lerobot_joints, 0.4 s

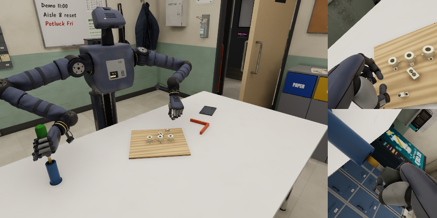R joints -5 82 -30 125 -17 -93 20, 396 -567 169, -3 -100 -9, 99 -2 -16, 0, tips 36 62 103, 19 35 72, 6 33 72, -9 28 69, -21 28 68. L joints 62 57 -81 124 47 -54 53, 461 130 97, -7 -16 -99, -91 41 0, 3, tips 18 -34 106, 18 -60 108, 6 -44 74, -9 -40 66, -21 -39 60. Torso joints 662. Camera 1186 -616 624, -66 63 -41, 69 73 0
{"right_j1.pos": -5.0, "right_j2.pos": 82.5, "right_j3.pos": -30.1, "right_j4.pos": 125.3, "right_j5.pos": -16.9, "right_j6.pos": -93.2, "right_j7.pos": 19.8, "right_grip.pos": 0, "right_thumb_x.pos": 35.9, "right_thumb_y.pos": 62.3, "right_thumb_z.pos": 103.1, "right_index_x.pos": 19.5, "right_index_y.pos": 34.6, "right_index_z.pos": 72.4, "right_middle_x.pos": 5.5, "right_middle_y.pos": 32.8, "right_middle_z.pos": 72.4, "right_ring_x.pos": -8.8, "right_ring_y.pos": 28.4, "right_ring_z.pos": 69.0, "right_little_x.pos": -21.0, "right_little_y.pos": 27.7, "right_little_z.pos": 67.6, "left_j1.pos": 62.3, "left_j2.pos": 57.4, "left_j3.pos": -81.2, "left_j4.pos": 124.2, "left_j5.pos": 47.5, "left_j6.pos": -53.8, "left_j7.pos": 53.4, "left_grip.pos": 3, "left_thumb_x.pos": 17.5, "left_thumb_y.pos": -33.7, "left_thumb_z.pos": 105.9, "left_index_x.pos": 18.3, "left_index_y.pos": -59.9, "left_index_z.pos": 107.7, "left_middle_x.pos": 6.2, "left_middle_y.pos": -44.0, "left_middle_z.pos": 73.8, "left_ring_x.pos": -9.5, "left_ring_y.pos": -40.1, "left_ring_z.pos": 66.0, "left_little_x.pos": -21.2, "left_little_y.pos": -38.7, "left_little_z.pos": 59.7, "t1.pos": 661.8}

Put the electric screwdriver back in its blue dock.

{"right_j1.pos": -5.2, "right_j2.pos": 82.0, "right_j3.pos": -30.2, "right_j4.pos": 125.0, "right_j5.pos": -17.2, "right_j6.pos": -92.9, "right_j7.pos": 20.1, "right_grip.pos": 0, "right_thumb_x.pos": 34.4, "right_thumb_y.pos": 65.7, "right_thumb_z.pos": 102.0, "right_index_x.pos": 20.8, "right_index_y.pos": 45.5, "right_index_z.pos": 55.4, "right_middle_x.pos": 5.4, "right_middle_y.pos": 42.6, "right_middle_z.pos": 57.3, "right_ring_x.pos": -10.7, "right_ring_y.pos": 42.3, "right_ring_z.pos": 51.8, "right_little_x.pos": -22.4, "right_little_y.pos": 40.6, "right_little_z.pos": 45.6, "left_j1.pos": 62.2, "left_j2.pos": 57.5, "left_j3.pos": -81.2, "left_j4.pos": 124.2, "left_j5.pos": 47.5, "left_j6.pos": -53.7, "left_j7.pos": 53.4, "left_grip.pos": 3, "left_thumb_x.pos": 17.9, "left_thumb_y.pos": -33.7, "left_thumb_z.pos": 105.8, "left_index_x.pos": 18.4, "left_index_y.pos": -59.1, "left_index_z.pos": 107.7, "left_middle_x.pos": 5.7, "left_middle_y.pos": -44.4, "left_middle_z.pos": 73.2, "left_ring_x.pos": -9.5, "left_ring_y.pos": -40.2, "left_ring_z.pos": 66.0, "left_little_x.pos": -21.1, "left_little_y.pos": -38.7, "left_little_z.pos": 59.7, "t1.pos": 661.9}
